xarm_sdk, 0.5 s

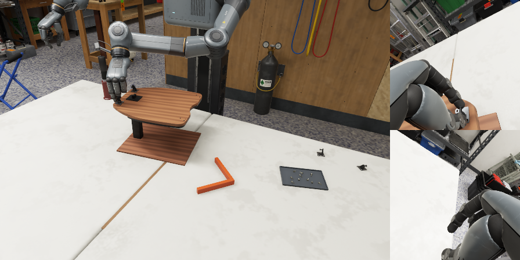R 471 -505 1054, 0 0 -100, 96 -26 0, 12, tips 17 26 123, 25 67 125, 6 44 75, -13 40 67. L 623 -24 971, -1 2 -100, -88 -47 0, 0, tips 16 -34 123, 24 -56 125, 6 -45 65, -13 -42 58. Base. Camera 1301 622 1406, -76 -37 -54, -45 89 2
right.set_servo_cartesian([471.0, -504.7, 1053.7, 180.0, 0.2, 74.8])
right.set_gripper_position(111)
right.move_thumb(16.7, 26.2, 122.9)
right.move_index(25.3, 66.7, 124.6)
right.move_middle(5.6, 43.7, 74.7)
right.move_ring(-13.1, 40.1, 66.7)
left.set_servo_cartesian([622.9, -23.8, 970.5, -180.0, 1.2, -61.7])
left.set_gripper_position(2)
left.move_thumb(16.4, -33.5, 123.3)
left.move_index(24.3, -55.8, 125.2)
left.move_middle(5.6, -44.7, 65.2)
left.move_ring(-13.5, -42.3, 57.9)
base.move(0.0, 0.0, 0.0)

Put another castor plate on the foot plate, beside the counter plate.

right.set_servo_cartesian([470.8, -504.5, 1053.8, 180.0, 0.3, 74.8])
right.set_gripper_position(113)
right.move_thumb(16.8, 26.2, 123.0)
right.move_index(25.5, 66.3, 124.6)
right.move_middle(5.6, 43.9, 74.4)
right.move_ring(-13.1, 40.0, 66.8)
left.set_servo_cartesian([623.8, -21.5, 966.1, -180.0, 1.3, -61.7])
left.set_gripper_position(0)
left.move_thumb(18.4, -41.0, 121.4)
left.move_index(23.4, -48.9, 123.0)
left.move_middle(5.6, -44.8, 65.3)
left.move_ring(-13.3, -41.8, 58.1)
